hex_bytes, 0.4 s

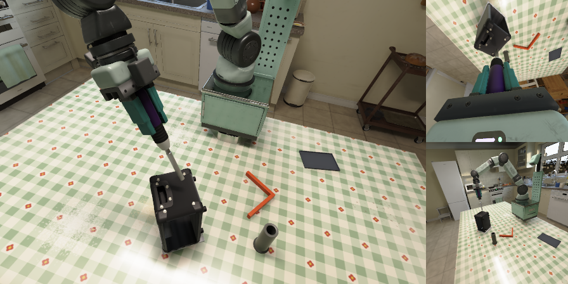R -92 269 316, 37 91 -18, 42 1 91, 30. Camera 651, 6 70 71, 100 -9 0

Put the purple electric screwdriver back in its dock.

4528B4A62758991832FFF
